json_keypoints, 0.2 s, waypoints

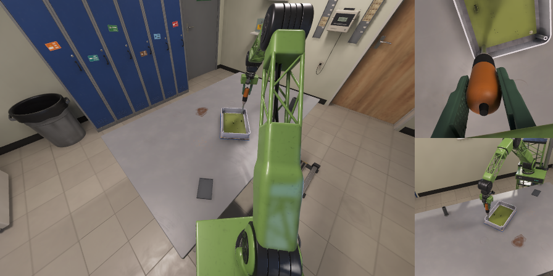R 976 -167 207, 0 1 -100, 18 98 1, 36. Base. Head -4 46. Camera 20 189 745, 69 -5 -72, -7 -100 0
{"arm": {"points": [975.8, -168.7, 327.4, 970.9, -194.9, 207.1, 980.8, -140.1, 207.6]}, "base": [0.0, 0.0, 0.000], "head": [-0.069, 0.803]}

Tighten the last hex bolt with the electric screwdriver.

{"arm": {"points": [975.8, -168.1, 322.3, 974.1, -177.3, 202.3, 977.7, -157.6, 202.4]}, "base": [0.1, -0.1, 0.000]}
